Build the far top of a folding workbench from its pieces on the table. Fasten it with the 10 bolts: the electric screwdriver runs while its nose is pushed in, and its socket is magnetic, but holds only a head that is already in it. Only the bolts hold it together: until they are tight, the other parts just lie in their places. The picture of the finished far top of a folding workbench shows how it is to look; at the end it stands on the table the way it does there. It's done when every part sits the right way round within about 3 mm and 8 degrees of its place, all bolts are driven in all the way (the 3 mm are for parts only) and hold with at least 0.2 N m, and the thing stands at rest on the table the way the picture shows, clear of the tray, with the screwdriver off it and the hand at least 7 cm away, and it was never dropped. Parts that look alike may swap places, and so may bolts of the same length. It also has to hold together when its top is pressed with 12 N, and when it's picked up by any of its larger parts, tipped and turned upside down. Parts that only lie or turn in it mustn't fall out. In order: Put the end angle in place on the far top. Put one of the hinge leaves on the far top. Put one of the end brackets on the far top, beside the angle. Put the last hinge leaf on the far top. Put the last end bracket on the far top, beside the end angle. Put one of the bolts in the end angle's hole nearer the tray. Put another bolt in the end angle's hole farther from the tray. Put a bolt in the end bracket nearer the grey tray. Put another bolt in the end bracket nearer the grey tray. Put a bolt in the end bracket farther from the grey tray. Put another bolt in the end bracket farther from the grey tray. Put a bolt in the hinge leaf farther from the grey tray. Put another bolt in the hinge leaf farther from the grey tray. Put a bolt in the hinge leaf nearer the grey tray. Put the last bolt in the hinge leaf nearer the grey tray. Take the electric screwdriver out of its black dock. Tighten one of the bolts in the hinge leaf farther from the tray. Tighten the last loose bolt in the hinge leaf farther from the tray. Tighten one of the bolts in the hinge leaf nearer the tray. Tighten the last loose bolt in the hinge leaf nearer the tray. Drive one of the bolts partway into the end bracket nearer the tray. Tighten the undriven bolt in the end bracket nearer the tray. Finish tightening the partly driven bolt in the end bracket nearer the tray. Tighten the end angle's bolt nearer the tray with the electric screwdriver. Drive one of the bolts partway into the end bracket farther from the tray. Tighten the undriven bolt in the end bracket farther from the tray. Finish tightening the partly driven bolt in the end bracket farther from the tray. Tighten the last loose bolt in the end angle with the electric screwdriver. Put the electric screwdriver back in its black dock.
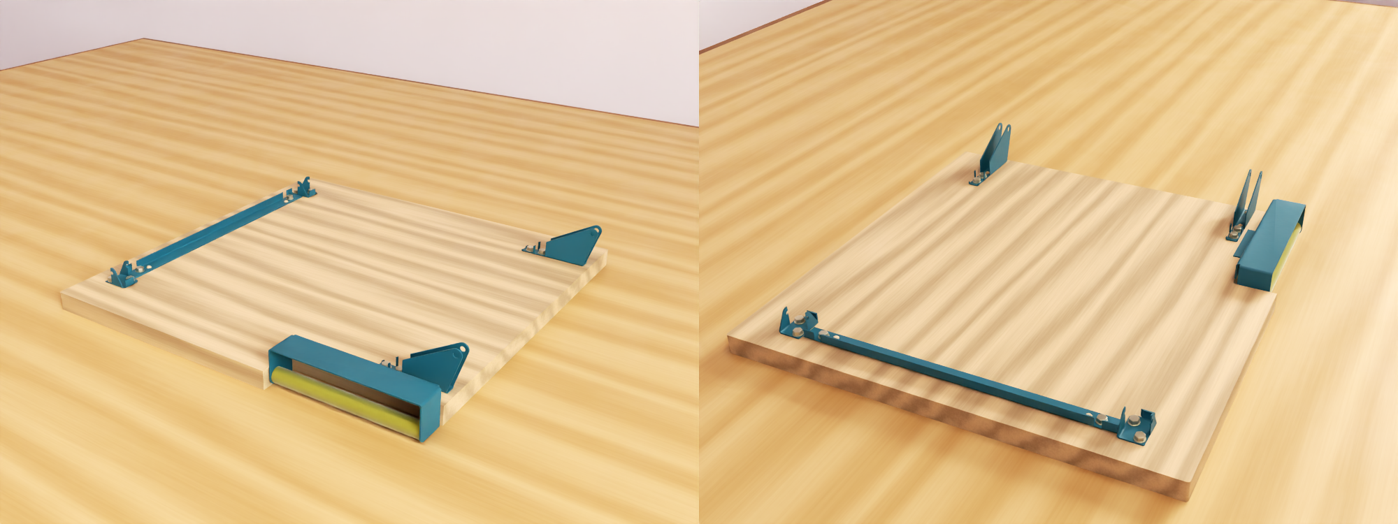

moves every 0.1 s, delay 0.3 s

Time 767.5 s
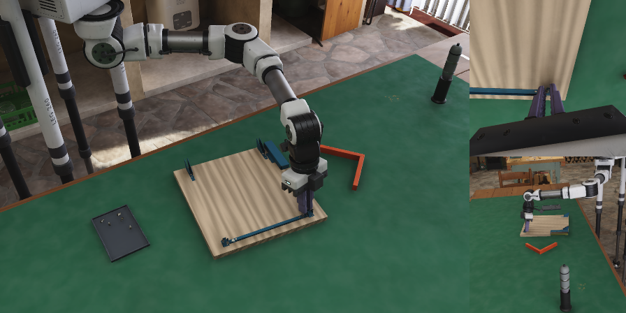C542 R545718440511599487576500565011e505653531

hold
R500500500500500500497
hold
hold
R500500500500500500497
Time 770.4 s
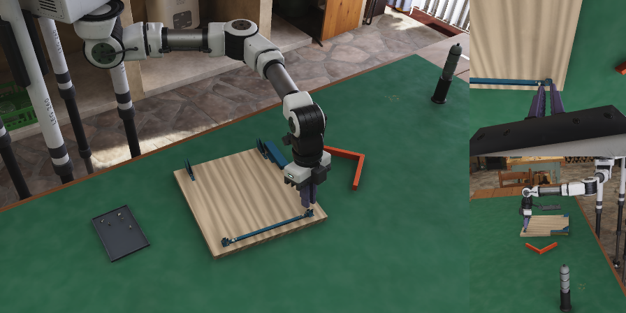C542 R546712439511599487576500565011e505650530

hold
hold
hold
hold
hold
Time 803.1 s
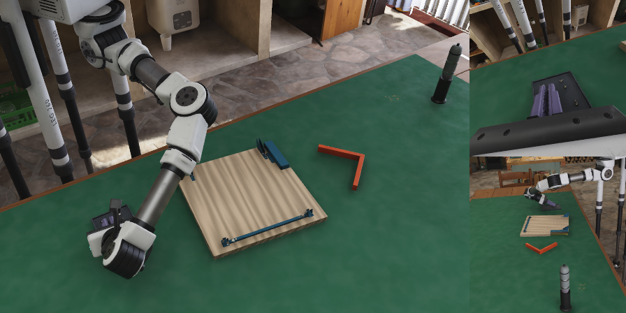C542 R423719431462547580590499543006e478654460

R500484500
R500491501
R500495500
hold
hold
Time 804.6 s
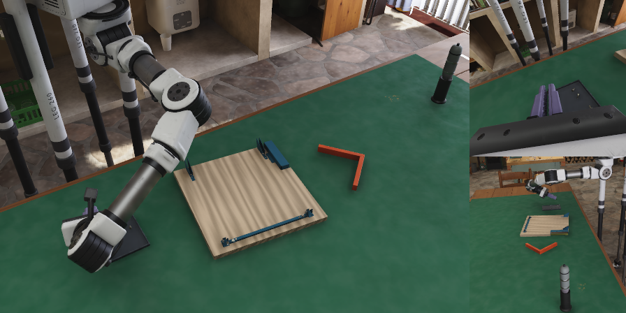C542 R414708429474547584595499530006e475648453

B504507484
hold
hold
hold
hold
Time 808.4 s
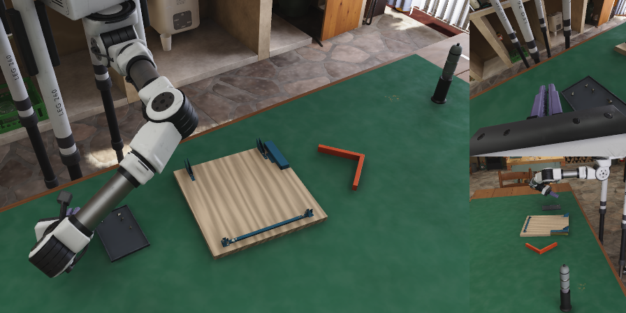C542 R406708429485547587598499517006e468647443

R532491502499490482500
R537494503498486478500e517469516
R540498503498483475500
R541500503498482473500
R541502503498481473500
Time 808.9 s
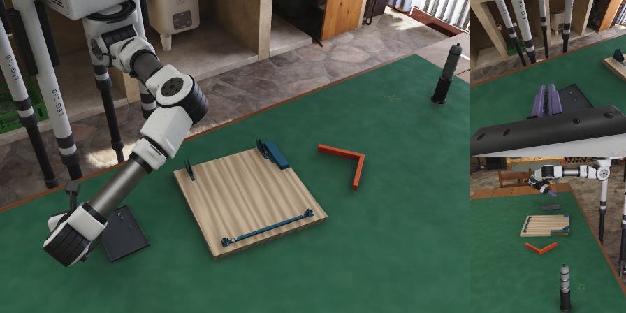C542 R416703430485551585595484527006e474640448

R541502503497480474500
R542501503497479474500e516480522
R542500504498479475500
R541501504498478476500e518491524
R541502503498477476500e520496526
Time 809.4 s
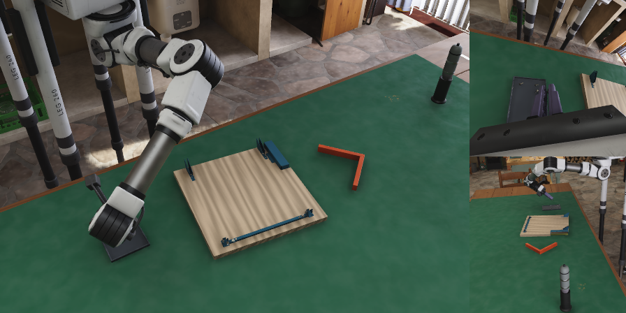C542 R436703431484561577565448555006e482625457

R541502502497476477500e520499526
R541502502498476477500e517496525
R541502503498476478500e515498524
R541502503498475479500e514498524
R541502503497474480500e514499525
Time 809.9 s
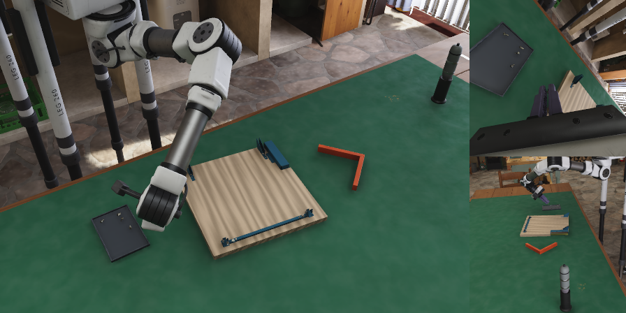C542 R457704433484572568512433573006e491620470

R541502503497474480500e513500524
R541501503498473481500e513502524
R541501503498473482500
R542501502497472483500e510502522
R541501502497472483500
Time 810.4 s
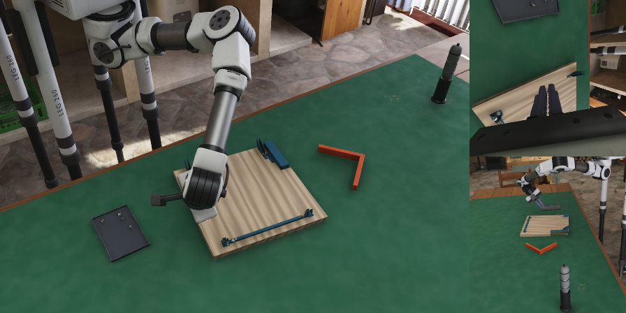C542 R478705434484581557455443569006e499619482

R541501503498471484500e509504520
R541500503498471485500e509506520
R541501503497470486500
R541501502497470486500
R541500503497469487500
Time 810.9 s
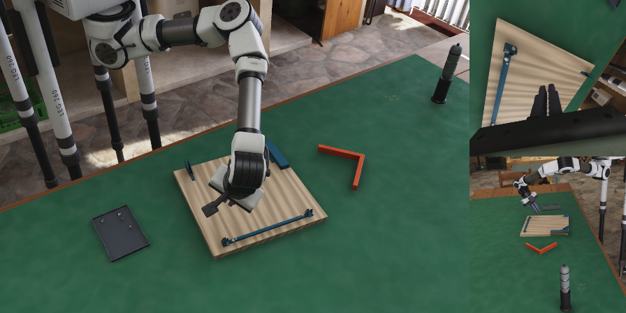C542 R499705436484588545414465537006e503620493

R541500503497469488500
R541500503497469489500e505505511
R541501502498469490500e507512511
R541502502497469491500
R540503502497471492500
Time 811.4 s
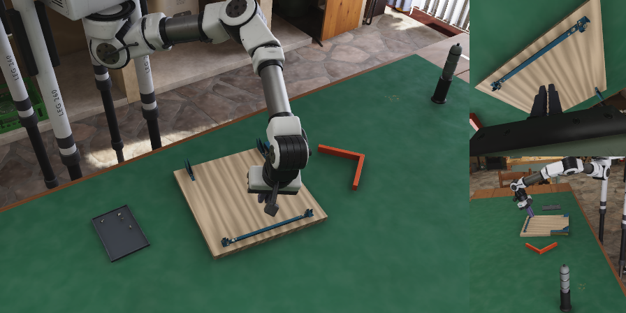C542 R520705437484593532402488486006e506621500

R537506503498474494500
R532510502498479496500
R525514502499486497500
R518514502499492498500
R511512501
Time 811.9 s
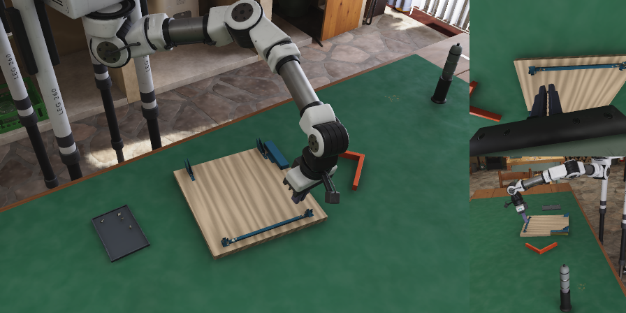C542 R540707438484597519421499439006e508626503

R506508500
R502504500
hold
hold
R500500500
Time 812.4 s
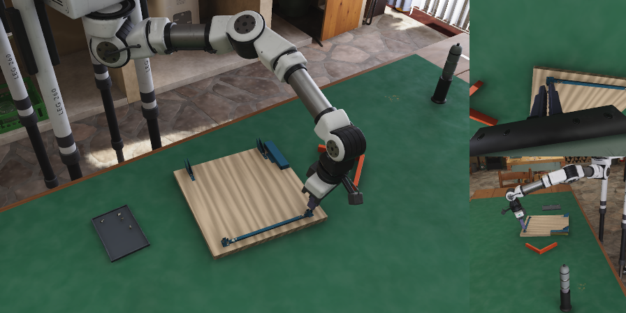C542 R549713438484597516430500428006e509632501

hold
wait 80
R501502498499500499500
R502504494498500497500
R502507492497500497500
R502508493497500497500
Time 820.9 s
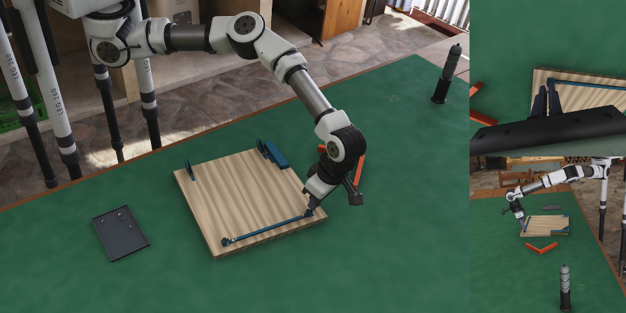C542 R549713438484598516430500428006e509632501

R502508496497500498500
R502507499
hold
R500502500
hold
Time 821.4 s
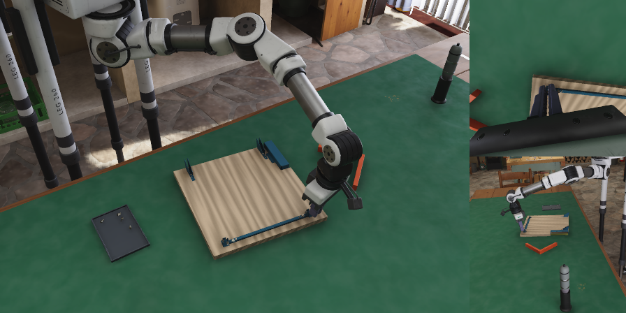C542 R550717436489599511430500428006e509633502

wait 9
R500501500
R500502500
hold
hold
hold
hold
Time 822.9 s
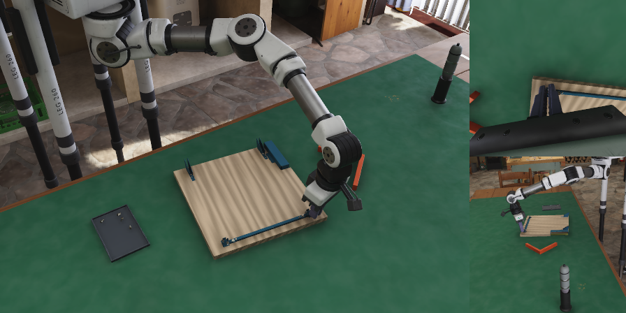C542 R550718436489599511430500428006e510634502

hold
hold
hold
hold
hold
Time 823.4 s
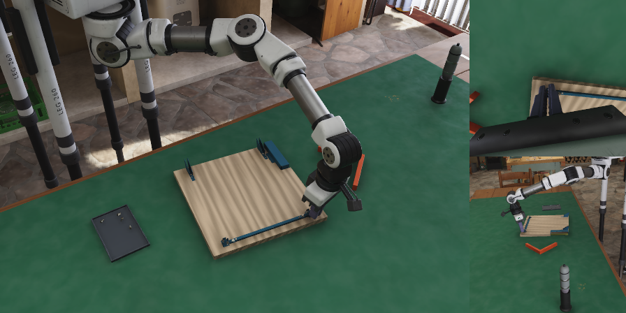C542 R550718436489599511430500428006e510634502

hold
hold
hold
hold
R500501500
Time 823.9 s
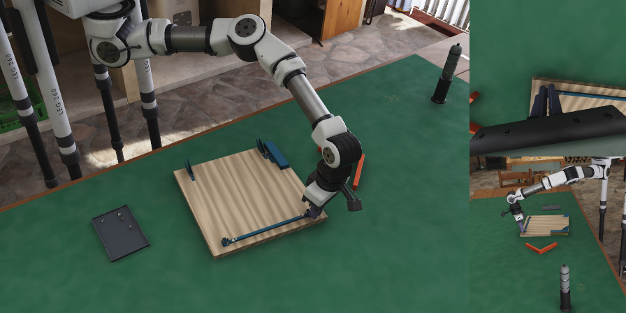C542 R550718436489599511430500428006e510634502

hold
hold
hold
hold
hold
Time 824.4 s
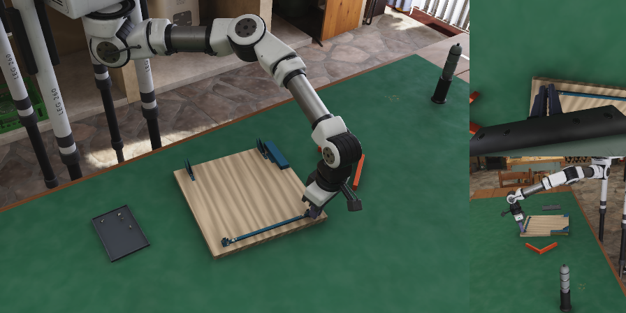C542 R550718436489599511430500428006e510634502

hold
hold
hold
hold
hold
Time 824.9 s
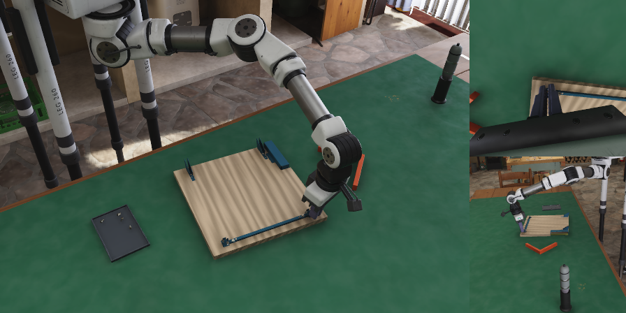C542 R550718436489599511430500428005e510634502

hold
hold
hold
R500501500
R500502500
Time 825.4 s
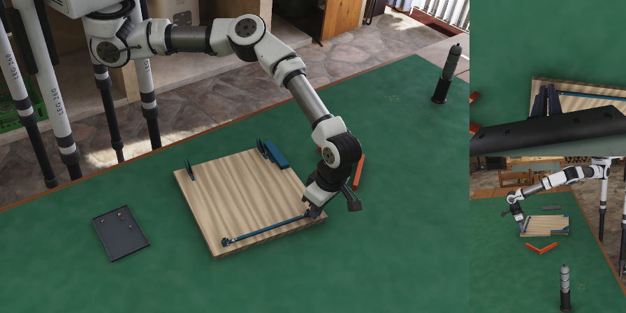C542 R550718436489599511430500428005e510634502

hold
hold
hold
hold
hold
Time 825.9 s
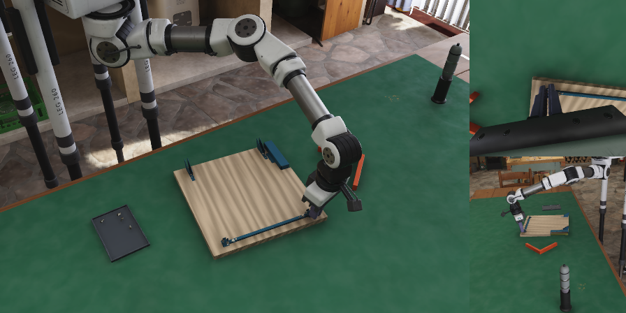C542 R550718436489599511430500428005e510634502

R500502500500500500514
R500502500500500500505
hold
hold
R500501500500500500497
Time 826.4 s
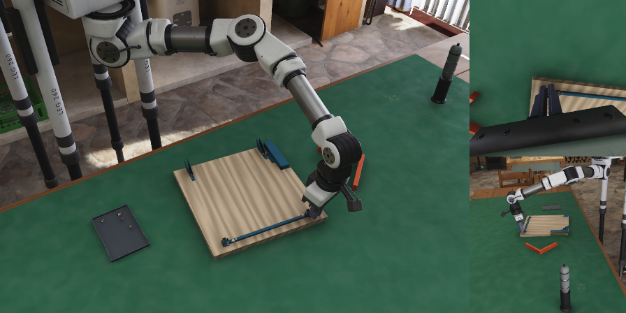C542 R550718436489599511430500428005e510634502

R500500500500500500497
hold
hold
hold
hold
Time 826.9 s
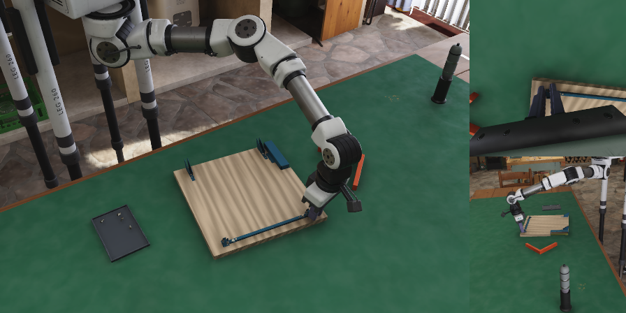C542 R550719436488599511430500428010e510634502

hold
hold
hold
R500500500500500500503
hold
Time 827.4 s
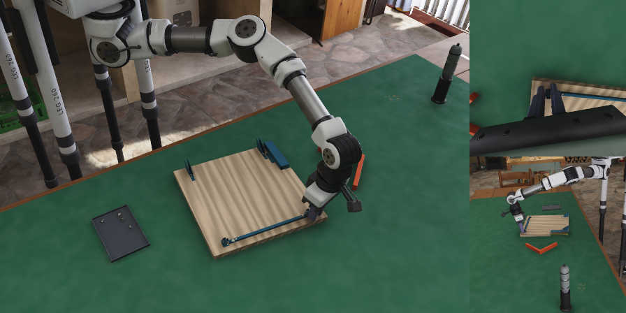C542 R550719436488599511430500428013e510634502

R499496500
R499490501
R498485502500500500495
R497483503
R497487503
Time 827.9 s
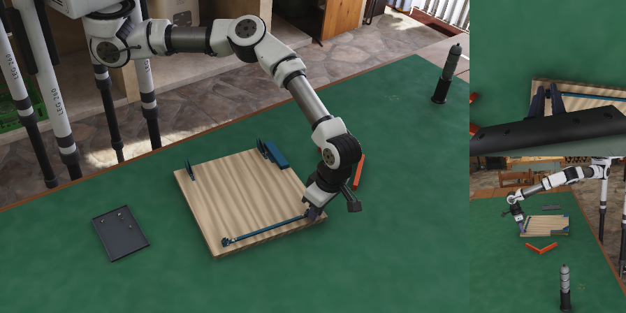C542 R550718436488599511430500428016e510634502

R499494501500500500505
R500499500
hold
hold
hold
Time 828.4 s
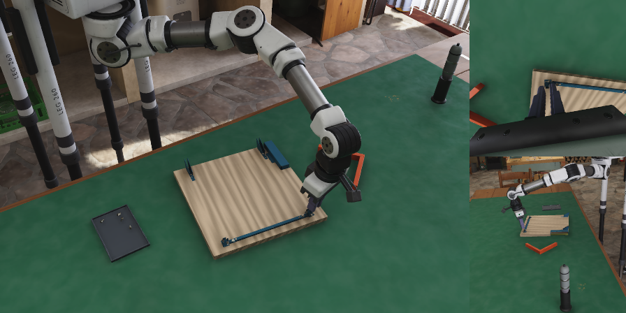C542 R549712437489599511430500428011e509630504

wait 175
R500500500500501500512
R500501500499502499500
R499502501498504498500
R498502502496506497500
R498503502495508497500
R498504502495509496500
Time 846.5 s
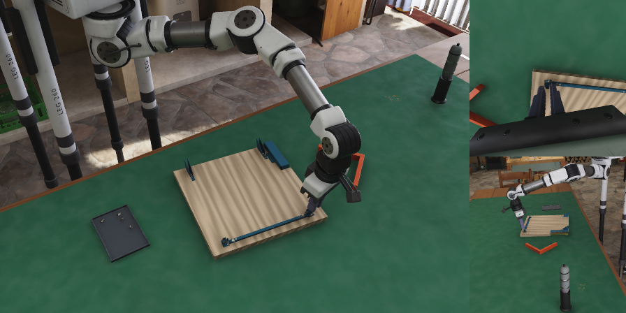C542 R549712437489599511429500429013e509630504

R498504502495509496500
R498504502495508496500
R499504502496507497500
R499505500498504498500
R500505500499502499500
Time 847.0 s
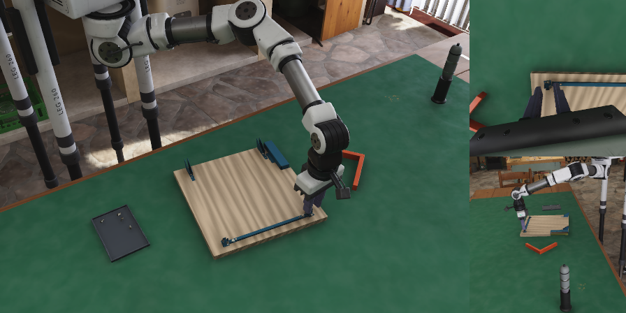C542 R548714438496600504420499439023e510627511

R500506500
R500505501
R500505500
hold
R500502500
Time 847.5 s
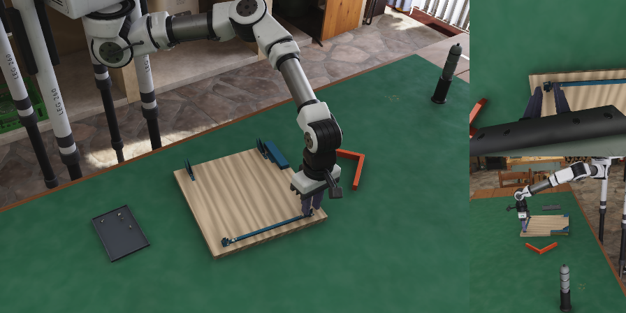C542 R547716438500600500416500445023e510627514

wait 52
R500500500500500500496
hold
hold
hold
hold
R500500500500500500496
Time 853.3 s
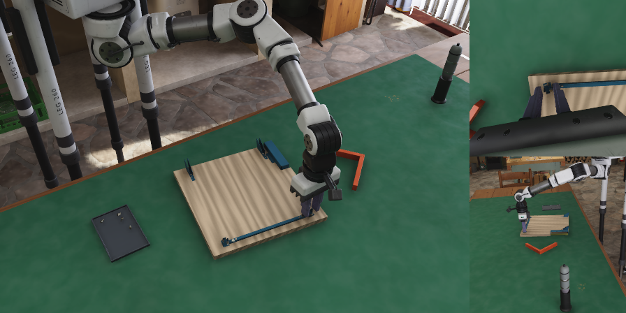C542 R547718438500600500416500445023e511628514

hold
R500500500500500500496
hold
hold
hold
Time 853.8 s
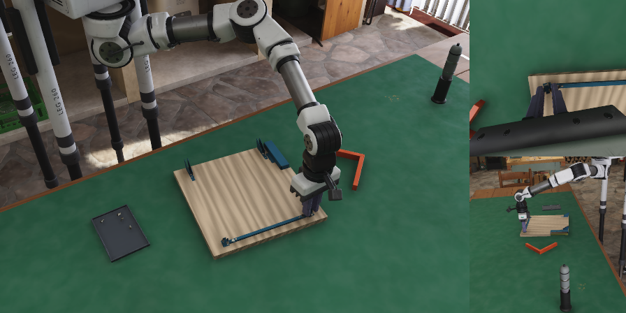C542 R547718438500600500416500445016e511628514

hold
hold
hold
hold
hold
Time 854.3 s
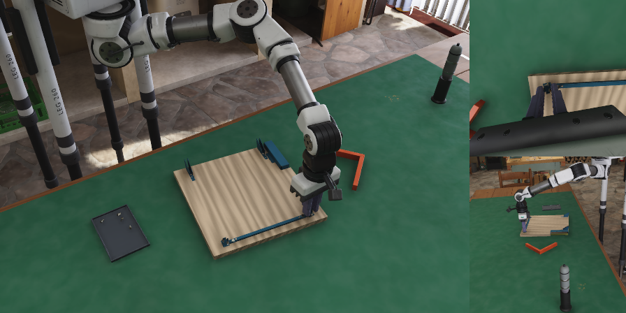C542 R547718438500600500416500445016e511628514

hold
hold
hold
hold
hold
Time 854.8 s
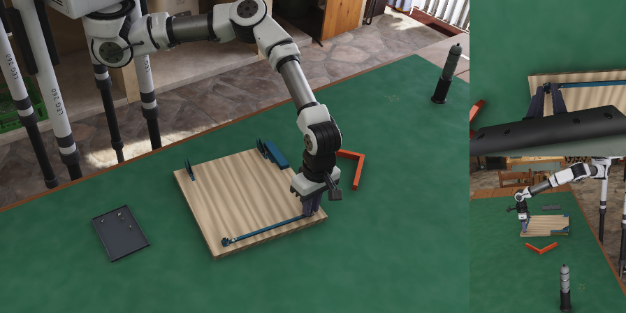C542 R547718438500600500416500445016e511628514

hold
hold
hold
hold
hold
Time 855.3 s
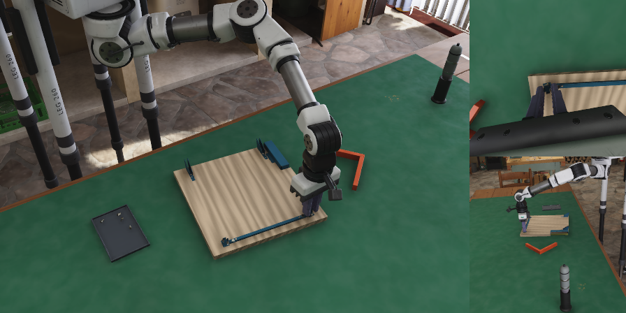C542 R547718438500600500416500445016e511628514

hold
hold
hold
hold
hold
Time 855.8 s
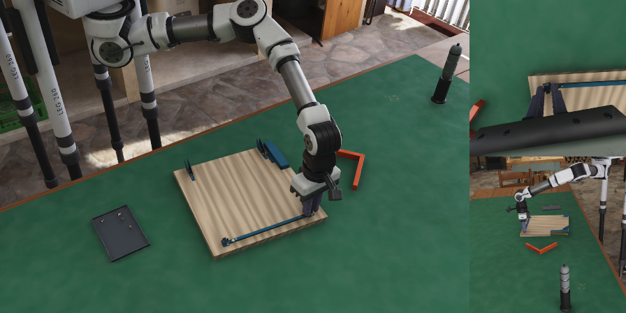C542 R547718438500600500416500445016e511628514

hold
hold
hold
hold
hold
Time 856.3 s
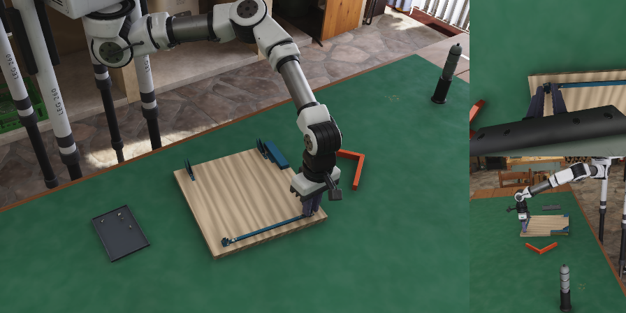C542 R547718438500600500416500445016e511628514

hold
hold
hold
hold
hold
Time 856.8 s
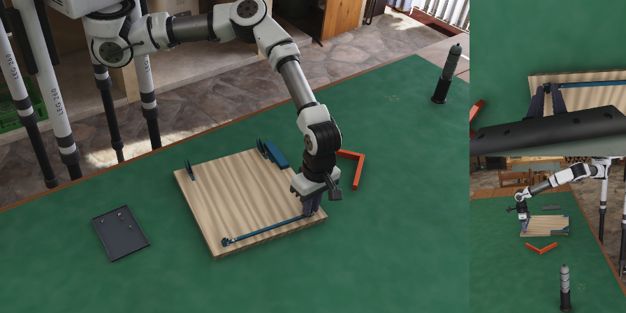C542 R547718438500600500416500445016e511628514

hold
hold
hold
hold
hold
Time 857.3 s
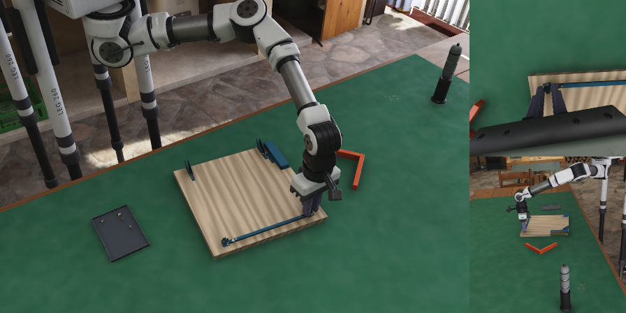C542 R547718438500600500416500445016e511628514

hold
hold
hold
hold
hold
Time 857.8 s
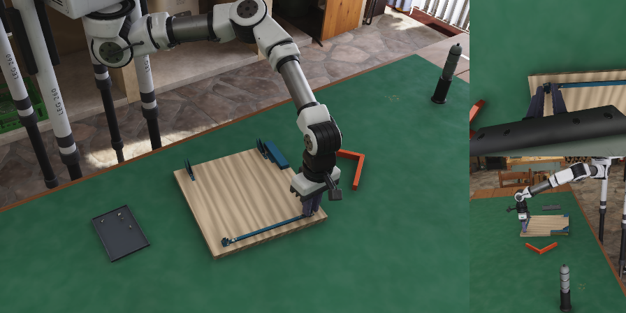C542 R547718438500600500416500445016e511628514

hold
hold
hold
hold
hold
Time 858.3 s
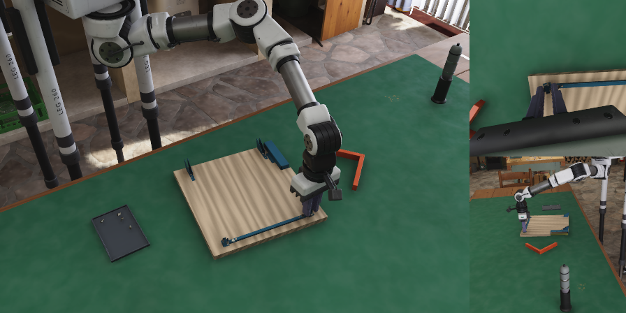C542 R547718438500600500416500445016e511628514

hold
hold
hold
hold
hold
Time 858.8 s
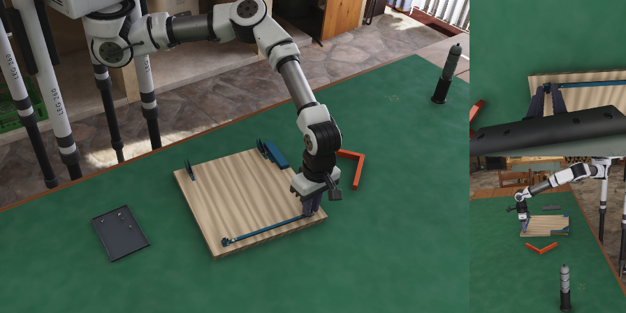C542 R547718438500600500416500445016e511628514

hold
hold
hold
hold
hold
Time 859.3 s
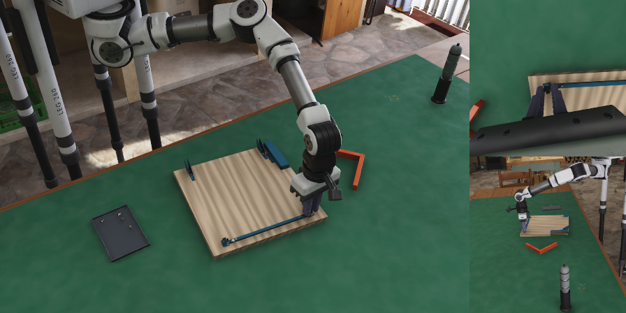C542 R547718438500600500416500445016e511628514

hold
hold
hold
hold
hold
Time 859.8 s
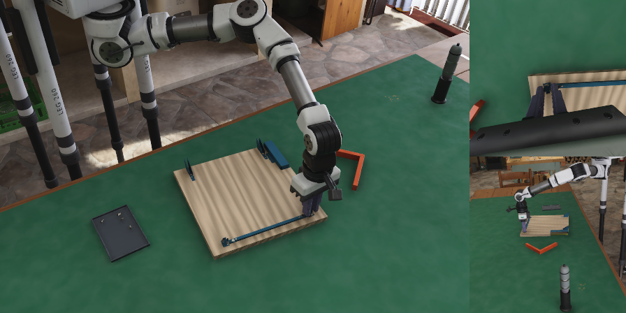C542 R547718438500600500416500445016e511628514

hold
hold
hold
hold
hold
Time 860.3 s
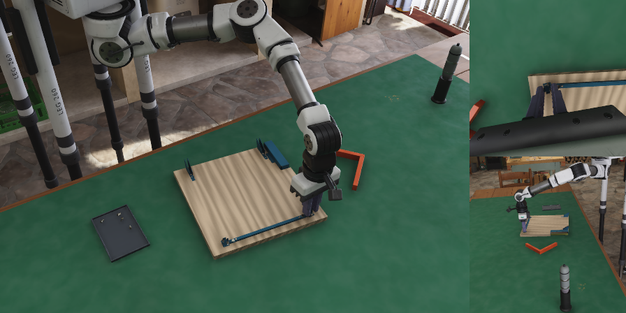C542 R547718438500600500416500445016e511628514

hold
hold
R500500500501500501500
R500500500502500501500
R500500499504500502500
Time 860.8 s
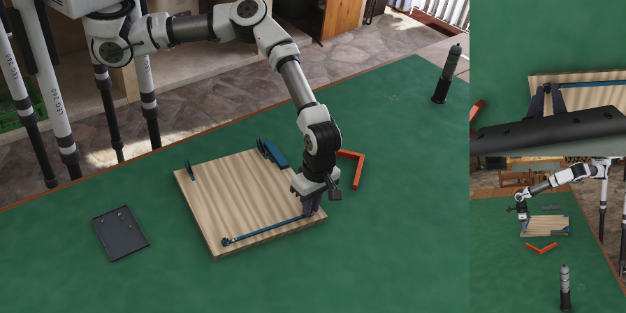C542 R547718438500600500416500445016e511628514

R500499499504500503500
R500500499505500504500
R501500500505500503500
R501500500505500503500
R500499500505500503500
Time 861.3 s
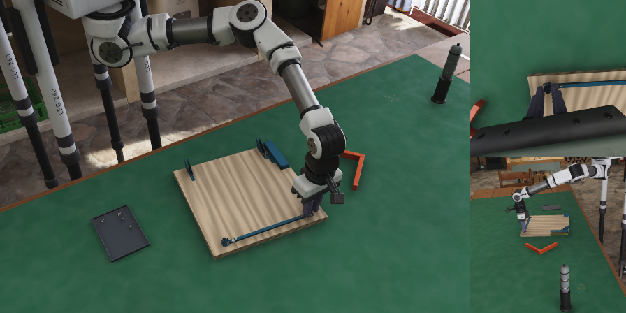C542 R547718438496600505416499445016e510629511

R500499500504500503500
hold
hold
hold
hold
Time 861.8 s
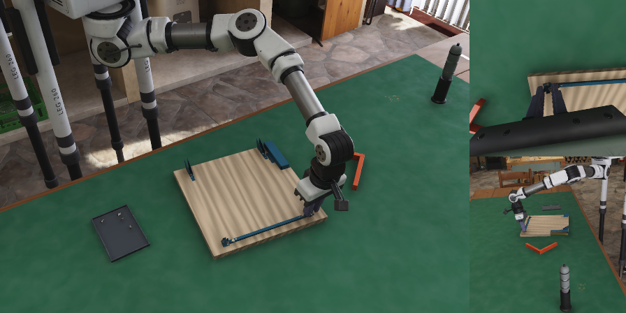C542 R548717438491599513417500445016e510632505

hold
hold
hold
hold
hold
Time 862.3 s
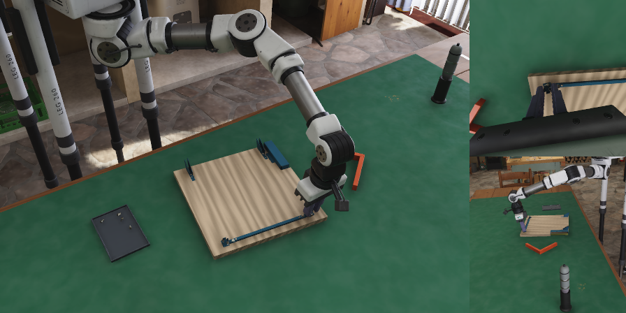C542 R548717438491599513417499445016e510632504

hold
hold
hold
hold
hold
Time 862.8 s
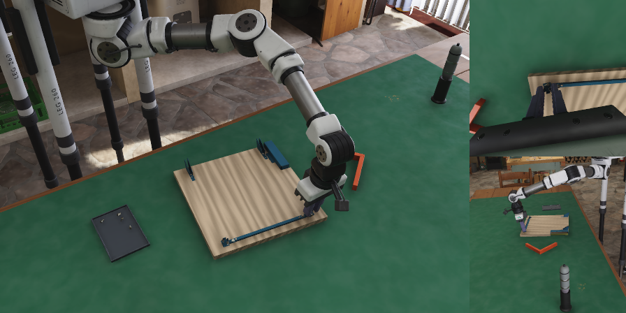C542 R548717438491599513417499445016e510632504

hold
hold
hold
hold
hold
